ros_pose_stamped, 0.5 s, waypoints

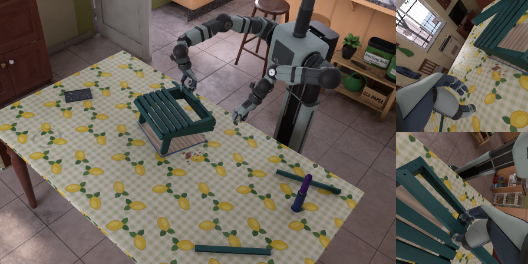R 617 -108 268, 45 20 -87, -88 27 -39, 21, tips 13 24 104, 20 58 105, 6 58 105, -9 36 47. L 505 202 276, 0 0 -100, -100 0 0, 31, tips 12 -18 104, 20 -61 105, 5 -61 105, -8 -34 55. Base. Camera 1400 1222 1449, -40 -61 -69, -87 49 7
right_pose: {position: {x: 0.6168, y: -0.1080, z: 0.2681}, orientation: {x: -0.601, y: 0.757, z: -0.064, w: 0.248}}
right_gripper: {position: 0.0213}
right_thumb: {thumb_x: 0.0128, thumb_y: 0.0241, thumb_z: 0.1041}
right_index: {index_x: 0.0198, index_y: 0.0576, index_z: 0.1054}
right_middle: {middle_x: 0.0056, middle_y: 0.0585, middle_z: 0.1050}
right_ring: {ring_x: -0.0091, ring_y: 0.0364, ring_z: 0.0466}
left_pose: {position: {x: 0.5054, y: 0.2020, z: 0.2764}, orientation: {x: 0.706, y: -0.708, z: -0.002, w: 0.001}}
left_gripper: {position: 0.0307}
left_thumb: {thumb_x: 0.0121, thumb_y: -0.0176, thumb_z: 0.1045}
left_index: {index_x: 0.0201, index_y: -0.0611, index_z: 0.1052}
left_middle: {middle_x: 0.0053, middle_y: -0.0608, middle_z: 0.1052}
left_ring: {ring_x: -0.0081, ring_y: -0.0336, ring_z: 0.0553}
base: {forward: 0.0000, left: 0.0000, turn_left: 0.000}

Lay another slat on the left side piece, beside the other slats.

right_pose: {position: {x: 0.6093, y: -0.1211, z: 0.2281}, orientation: {x: -0.691, y: 0.690, z: -0.148, w: 0.158}}
right_gripper: {position: 0.0076}
right_thumb: {thumb_x: 0.0138, thumb_y: 0.0386, thumb_z: 0.0994}
right_index: {index_x: 0.0188, index_y: 0.0500, index_z: 0.1031}
right_middle: {middle_x: 0.0056, middle_y: 0.0524, middle_z: 0.1034}
right_ring: {ring_x: -0.0091, ring_y: 0.0364, ring_z: 0.0465}
left_pose: {position: {x: 0.5050, y: 0.2017, z: 0.2762}, orientation: {x: 0.707, y: -0.708, z: 0.004, w: 0.006}}
left_gripper: {position: 0.0304}
left_thumb: {thumb_x: 0.0122, thumb_y: -0.0176, thumb_z: 0.1045}
left_index: {index_x: 0.0202, index_y: -0.0618, index_z: 0.1052}
left_middle: {middle_x: 0.0053, middle_y: -0.0609, middle_z: 0.1051}
left_ring: {ring_x: -0.0081, ring_y: -0.0336, ring_z: 0.0554}
base: {forward: 0.0003, left: 0.0000, turn_left: 0.000}
